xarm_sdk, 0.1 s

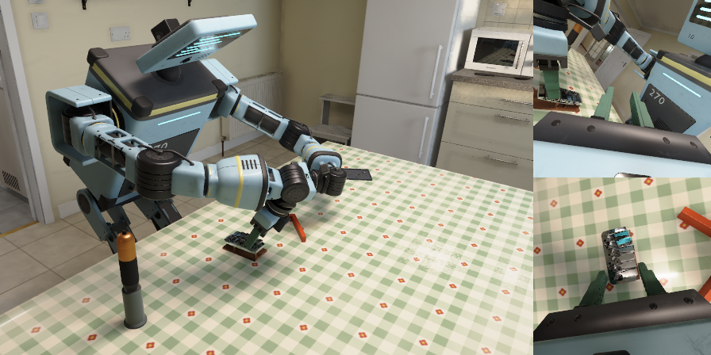R 532 -85 813, -47 -4 -88, -7 100 -1, 56. L 479 51 913, -54 -83 14, -70 54 46, 30. Base. Camera 1109 -865 1429, -52 74 -41, 81 59 3
right.set_servo_cartesian([531.9, -85.3, 812.9, -179.3, -28.0, -176.1])
right.set_gripper_position(430)
left.set_servo_cartesian([479.4, 50.6, 913.3, 72.9, -61.0, -18.0])
left.set_gripper_position(231)
base.move(0.0, 0.0, 0.0)

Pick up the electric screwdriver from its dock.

right.set_servo_cartesian([530.3, -97.4, 841.0, -178.3, -27.6, -179.1])
right.set_gripper_position(461)
left.set_servo_cartesian([480.7, 82.8, 913.0, 80.8, -60.3, -25.9])
base.move(0.0, -0.2, 0.0)
